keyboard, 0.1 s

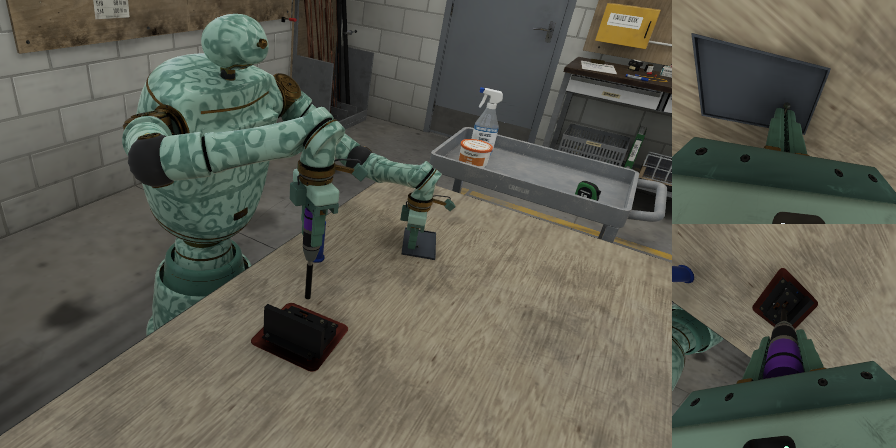R -3 523 848, 0 100 0, 44 0 -90, 35. L 286 766 1232, 0 100 0, -19 0 -98, 3. Base. Camera 784, 4 50 86, 100 -9 0

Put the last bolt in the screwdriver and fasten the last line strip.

R> r1 w3 e1 x10 L> a3 r7 s3 q3 j1 x2
